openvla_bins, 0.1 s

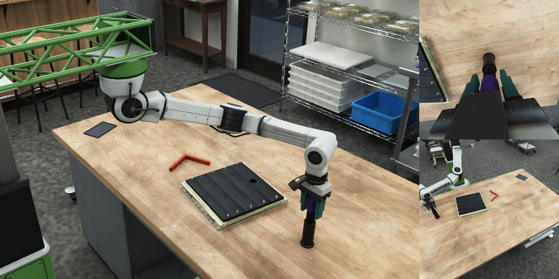R 337 235 1475, 1 87 49, 63 38 -68, 48. Base. Camera 1077, -1 -87 -49

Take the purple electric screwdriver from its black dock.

128 129 128 128 128 128 23 128 128 128
